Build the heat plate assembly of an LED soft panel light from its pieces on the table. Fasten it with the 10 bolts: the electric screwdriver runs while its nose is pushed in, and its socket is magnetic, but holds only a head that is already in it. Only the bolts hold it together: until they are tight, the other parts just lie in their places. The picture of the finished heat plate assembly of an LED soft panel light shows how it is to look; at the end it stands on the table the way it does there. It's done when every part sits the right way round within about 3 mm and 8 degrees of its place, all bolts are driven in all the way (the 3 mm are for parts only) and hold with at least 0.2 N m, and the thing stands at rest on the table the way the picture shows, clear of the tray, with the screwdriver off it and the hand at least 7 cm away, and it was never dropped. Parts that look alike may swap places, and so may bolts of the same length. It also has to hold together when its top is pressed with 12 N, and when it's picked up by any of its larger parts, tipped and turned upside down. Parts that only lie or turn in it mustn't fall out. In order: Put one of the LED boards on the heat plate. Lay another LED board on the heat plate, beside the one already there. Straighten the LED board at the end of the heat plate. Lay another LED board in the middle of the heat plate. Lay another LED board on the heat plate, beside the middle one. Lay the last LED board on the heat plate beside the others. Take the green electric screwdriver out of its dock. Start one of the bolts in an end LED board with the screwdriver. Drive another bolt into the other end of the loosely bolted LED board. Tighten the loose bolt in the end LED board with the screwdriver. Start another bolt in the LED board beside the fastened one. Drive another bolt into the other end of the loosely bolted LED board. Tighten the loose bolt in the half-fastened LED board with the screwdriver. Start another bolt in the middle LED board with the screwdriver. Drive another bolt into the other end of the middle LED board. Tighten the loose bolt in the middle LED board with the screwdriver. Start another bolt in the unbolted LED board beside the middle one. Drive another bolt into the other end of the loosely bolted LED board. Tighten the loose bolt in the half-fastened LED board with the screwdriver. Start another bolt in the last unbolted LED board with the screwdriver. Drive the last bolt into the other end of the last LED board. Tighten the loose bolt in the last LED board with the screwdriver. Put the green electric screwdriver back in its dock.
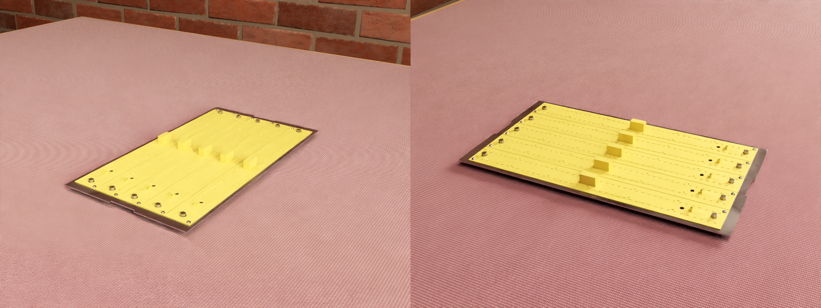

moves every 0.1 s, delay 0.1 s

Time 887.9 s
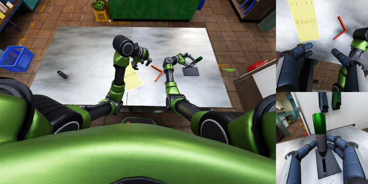C570 R617670380597517486484510402023t500479644i512519645m488519646e557645285 L506634344508598518597488521050t500534645i512467646m488467646e461648281

R486498505494483487500
R488499504495485488500
R489500504496488490500
R492505503497492493500
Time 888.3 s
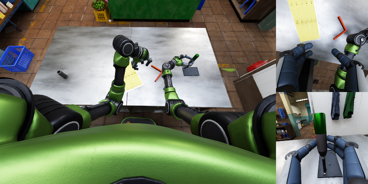C570 R611669383600500507507503400023t500479644i512519645m488519646e556648278 L506634344508598518597488521050t500534645i512467646m488467646e461648281

R496511502498495496500
R499511501
R500506500
hold
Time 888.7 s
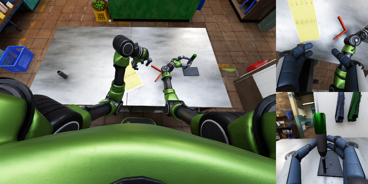C570 R610672384599495513513500401023t500479644i512519645m488519646e556649276 L506634345508598518597488521050t500534645i512467646m488467646e461648281

hold
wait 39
R499499499500500499500
R500501499501500497500
R500503499502500495500
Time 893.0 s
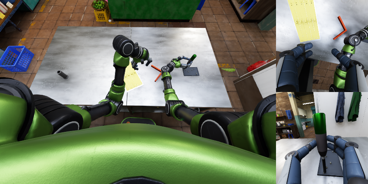C570 R610672384599495513513500401023t500479644i512519645m488519646e556649277 L506634344508598518597488521050t500534645i512467646m488467646e461648281

R500504499
R500504499
R499502499
R500502498
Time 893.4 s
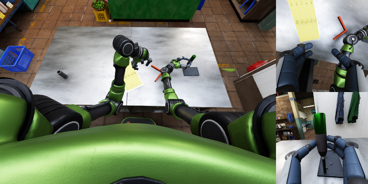C570 R610674384599491513513501401023t500479644i512519645m488519646e556648278 L506634344508598518597488521050t500534645i512467646m488467646e461648281

hold
R500500498m500485494
hold
R499500499
